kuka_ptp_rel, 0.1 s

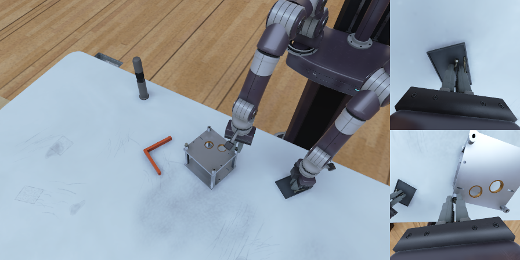R joints 6 35 38 78 -1 28 165, 474 -237 917, -1 -1 -100, 16 -99 1, 11. L joints -24 47 69 38 10 22 -48, 432 7 776, 4 -9 -99, 89 46 0, 10. Torso joints 798. Base. Camera 1066 -72 1863, -50 -29 -81, -49 87 0

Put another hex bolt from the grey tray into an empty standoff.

R: GRIP(0.0)
L: PTP_REL {A1 -0.05, A2 -0.01, A3 -0.01, A4 0.04, A5 -0.04, A6 0.05, A7 0.10}
L: GRIP(0.1)
